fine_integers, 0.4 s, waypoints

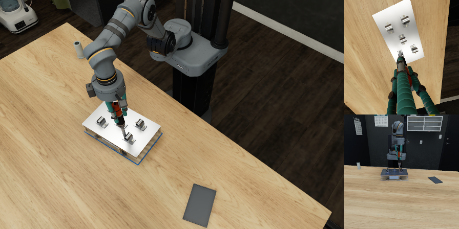R 575 161 241, 0 2 -100, -87 -50 -1, 33. Base. Camera 866 693 1080, -42 -38 -83, -67 74 0
57471,16058,24099,-27031,15657,142,3252,0,0,0

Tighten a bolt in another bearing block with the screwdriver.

57424,16114,23698,-27037,15667,185,0,0,-1,0
